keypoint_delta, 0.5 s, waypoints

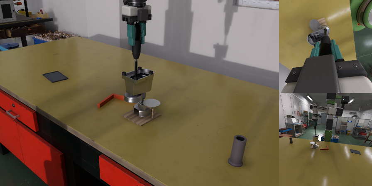R -7 239 953, 0 100 0, -80 0 -60, 33. Base. Camera 1346, 1 43 90, 100 -2 0

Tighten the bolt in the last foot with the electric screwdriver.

R501482499475500480527500518
